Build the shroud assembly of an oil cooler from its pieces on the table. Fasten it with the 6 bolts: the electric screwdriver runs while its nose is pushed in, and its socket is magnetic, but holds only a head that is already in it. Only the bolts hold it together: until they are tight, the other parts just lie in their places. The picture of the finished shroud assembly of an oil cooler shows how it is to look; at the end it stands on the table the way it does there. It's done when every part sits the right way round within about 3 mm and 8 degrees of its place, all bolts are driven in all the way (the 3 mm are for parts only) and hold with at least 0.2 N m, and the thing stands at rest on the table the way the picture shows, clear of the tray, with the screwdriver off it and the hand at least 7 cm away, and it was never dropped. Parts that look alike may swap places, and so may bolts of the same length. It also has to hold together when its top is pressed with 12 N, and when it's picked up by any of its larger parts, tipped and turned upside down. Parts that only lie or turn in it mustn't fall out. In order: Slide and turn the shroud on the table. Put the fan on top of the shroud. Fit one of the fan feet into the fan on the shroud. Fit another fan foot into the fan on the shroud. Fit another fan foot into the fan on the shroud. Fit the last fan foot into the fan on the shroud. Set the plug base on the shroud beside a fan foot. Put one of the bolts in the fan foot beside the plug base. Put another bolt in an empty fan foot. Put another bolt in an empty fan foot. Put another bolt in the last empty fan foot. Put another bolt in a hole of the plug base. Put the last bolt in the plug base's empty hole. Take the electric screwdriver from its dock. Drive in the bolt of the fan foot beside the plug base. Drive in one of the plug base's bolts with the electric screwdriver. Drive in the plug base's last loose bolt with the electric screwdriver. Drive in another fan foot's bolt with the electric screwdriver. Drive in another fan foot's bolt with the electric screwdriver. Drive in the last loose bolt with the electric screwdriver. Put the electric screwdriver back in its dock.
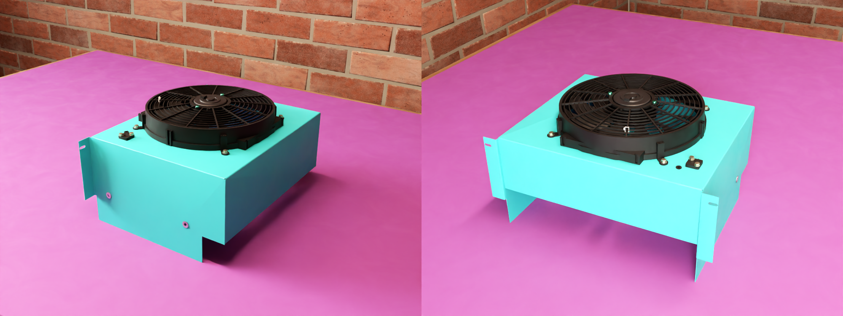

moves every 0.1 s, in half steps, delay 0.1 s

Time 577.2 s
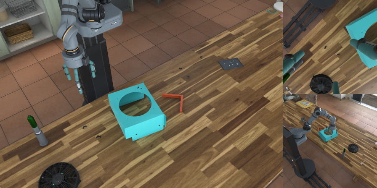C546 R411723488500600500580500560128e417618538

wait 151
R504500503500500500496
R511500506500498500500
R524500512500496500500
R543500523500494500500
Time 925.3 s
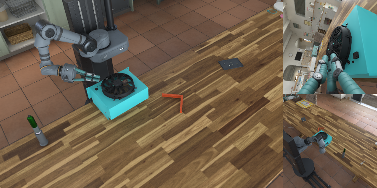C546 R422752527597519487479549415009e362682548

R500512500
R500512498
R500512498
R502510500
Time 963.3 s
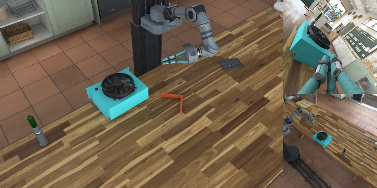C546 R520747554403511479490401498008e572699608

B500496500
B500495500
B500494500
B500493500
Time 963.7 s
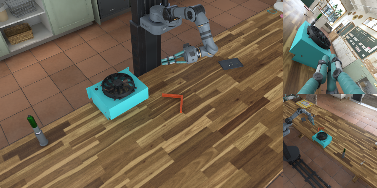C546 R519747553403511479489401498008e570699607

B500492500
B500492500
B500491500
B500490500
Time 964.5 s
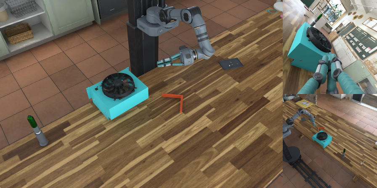C546 R512747549403511479490401498008e564699603

B500490500
B500490500
B500491500
B500492500
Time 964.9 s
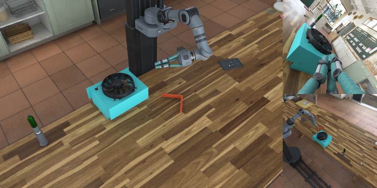C546 R509747546403511479489401498008e561699600

B500492500
B500493500
B500494500
B500496500
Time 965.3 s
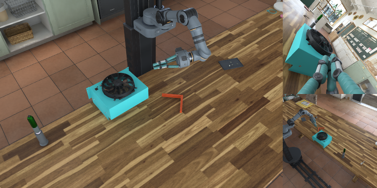C546 R506747544403511479489401498008e558699598

B500497500
hold
hold
B500499500
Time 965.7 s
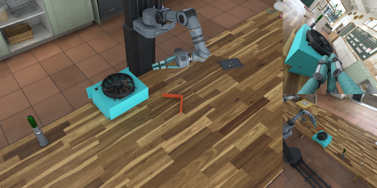C546 R505747543403511479489401498008e557699597

B500498500
B500497500
B500495500
B500494500
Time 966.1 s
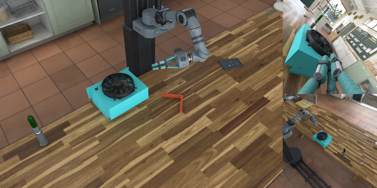C546 R504747543403511479489401498008e556699597

B500493500
B499493500
B499492500
B500491500
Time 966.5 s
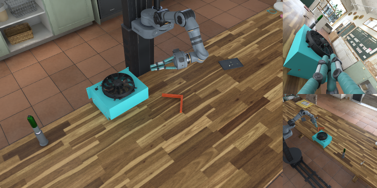C546 R502747541403511479489401498008e554699595

B500490500
B500490500
B500490500
B500490500
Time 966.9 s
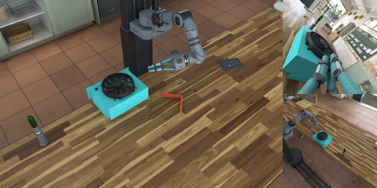C546 R498747538403511479489401498008e550699593

B500490500
B500490500
B500490500
B500490500
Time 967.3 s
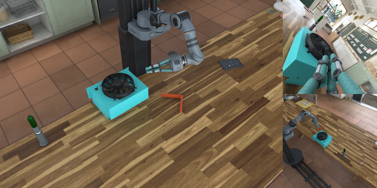C546 R495747536403511479489401498008e547699590

B500491500
B499492500
B499493500
B500494500
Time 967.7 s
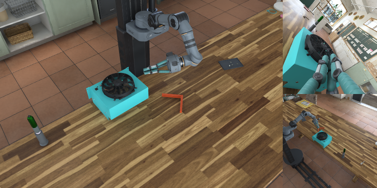C546 R492747534403511479489401498008e544699588

B501495500
B500497500
B499498500
hold
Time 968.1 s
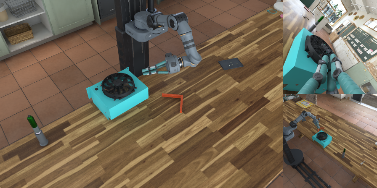C546 R490747532403511479489401498008e542699586

B500499500
B500498500
B500496500
B500495500
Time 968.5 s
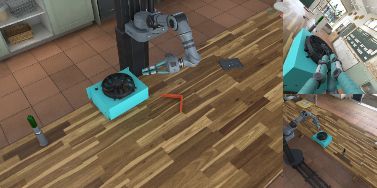C546 R490747532403511479490401498008e541699586

B500493500
B500492500
B500491500
B500491500
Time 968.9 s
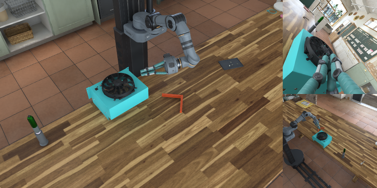C546 R487747530403511479489401498008e539699584

B500490500
B500490500
B500490500
B499491500
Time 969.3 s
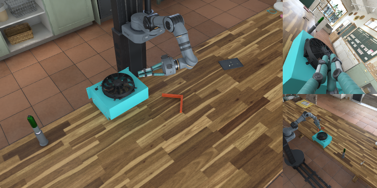C546 R484747527403511479489401498008e536699582

B499492500
B501493500
B501495500
B499496500
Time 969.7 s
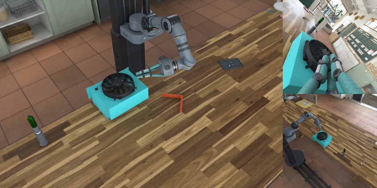C546 R481747525403511479489401498008e533699579

hold
hold
hold
hold
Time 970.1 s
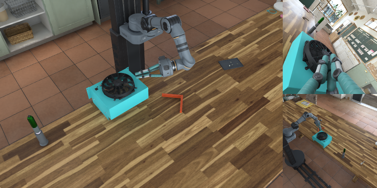C546 R480747525403511479489401498008e532699579

hold
hold
hold
hold
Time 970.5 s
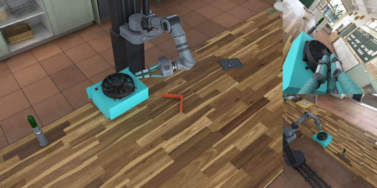C546 R480747525403511479489401498008e532699579

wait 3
R498504500
R492516497
R489524494
R491516494
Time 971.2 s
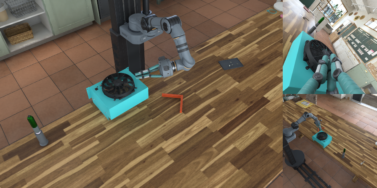C546 R480748525403511479489401498008e532700578

hold
R500500500
hold
hold
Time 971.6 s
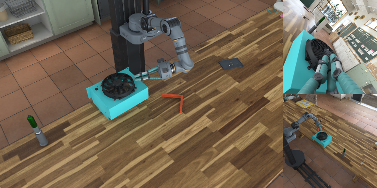C546 R478750524403511479490401498008e531701577

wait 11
R500502500
R501506496
R503510494
R501510494
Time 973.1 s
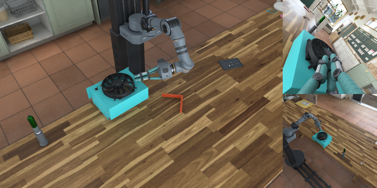C546 R479751524403511479489401498008e531702577

R501510494
R501510494
R501510494
R501510494
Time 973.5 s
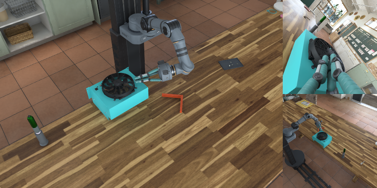C546 R479753523403511480490401498008e532705576

R501510494
R501510494
R501510496
R502510498
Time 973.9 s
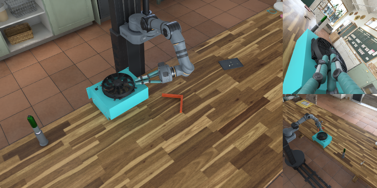C546 R479755521403511479490401498008e532707575

R502510498
R501510496
R501512496
R500512498
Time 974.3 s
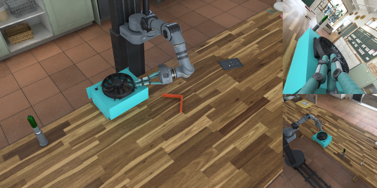C546 R479757521403511479490401498008e532709574

R500510498
R500510498
R500512498
R500510498
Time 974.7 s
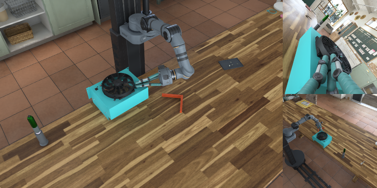C546 R480760520403511479490401498008e532711574

hold
hold
hold
hold
hold
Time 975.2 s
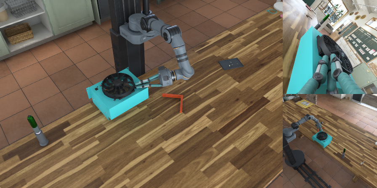C546 R480761520403511479489401498008e532713573

R500500498
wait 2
R500502500
hold
R500502500
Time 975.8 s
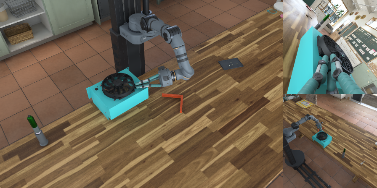C546 R480761520403511479489401498008e532713573

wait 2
R500502500
hold
R500502500
hold
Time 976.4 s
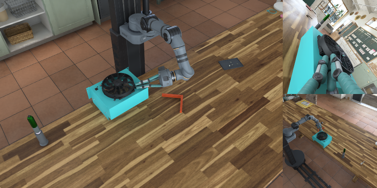C546 R480762520403511479489401498008e532713573

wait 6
R500502500
hold
hold
hold
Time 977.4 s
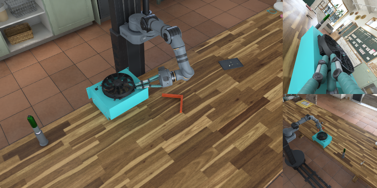C546 R480762520403511479489401498008e532713573

R500502500
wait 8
R500502500
hold
hold
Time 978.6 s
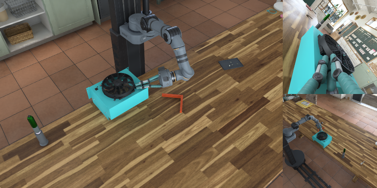C546 R480763520403511479489401498008e532714573

hold
R500502500
hold
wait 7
R498500498
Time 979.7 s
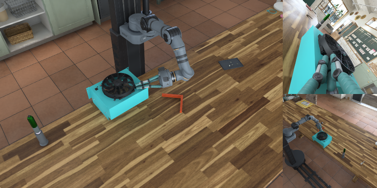C546 R480763520403511479490401498008e532714573

hold
hold
hold
hold
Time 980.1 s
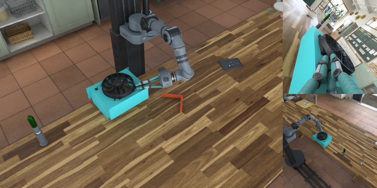C546 R480763520403511479489401498008e532714573

hold
hold
hold
hold
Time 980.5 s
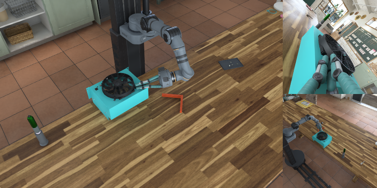C546 R479763520403511479489401498008e532714573

hold
hold
hold
hold
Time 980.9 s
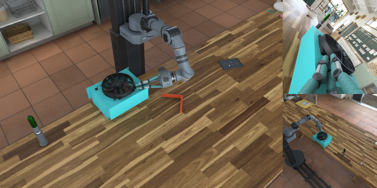C546 R479763520403511479489401498008e532714573

hold
hold
hold
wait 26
R498500500500500500507
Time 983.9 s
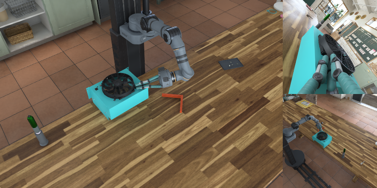C546 R479763520403511479489401498008e532714573

hold
hold
R500502500
R502500500
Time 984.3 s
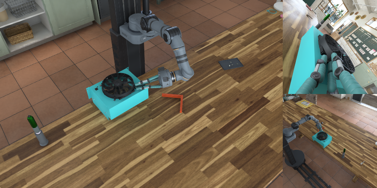C546 R479763520403511479489401498015e532714573

R502496500
R506488501
R508476503
R508472503
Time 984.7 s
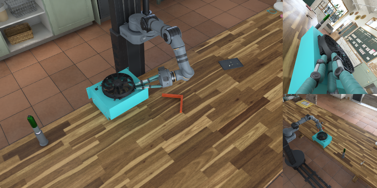C546 R480762520403511479489401498015e532713573

R506478501
R504488501
hold
hold
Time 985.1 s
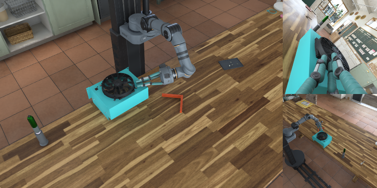C546 R481757520403511479489401498015e533710575

hold
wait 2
B500501500
B500509500
B501524500
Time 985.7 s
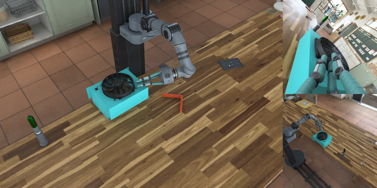C546 R481757520403511479489401498015e533710575

B501539500
B500549500
B501551500
B501545500
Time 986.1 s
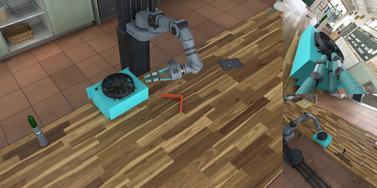C546 R496757531403511479489401498015e545710584

B500533500
B501517500
hold
hold
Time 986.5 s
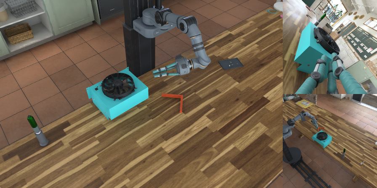C546 R506757538403511479490401498015e557710593

hold
R502498502
hold
hold
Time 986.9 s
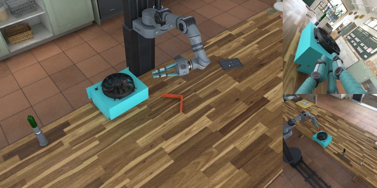C546 R505757538403511479489401498015e557710592

hold
hold
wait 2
R504502503500500498500
R513504506501500496500
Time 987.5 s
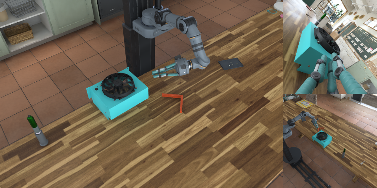C546 R505757538403511479489401498015e557710592

R530506512501498492500
R549510521500498486500
R565514532502498480500
R578518540502498476500
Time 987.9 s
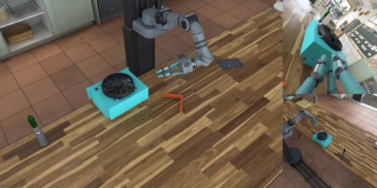C546 R513759542404519478481402497015e560707595

R588520542501498474500
R590520542501498472500
R590520542503498472500
R590520542503498472500
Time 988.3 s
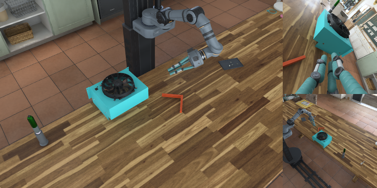C546 R532763551410538477462407495015e569701604

R592522541503498472500
R592520541503498472500
R592518541503498472500
R590518542503498472500
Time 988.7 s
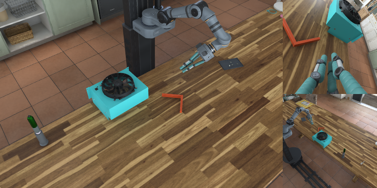C546 R553767560420555476445417493015e575696613

R588520542501498472500
R588520542501498472500
R590520544503498472500
R590518542503498470500
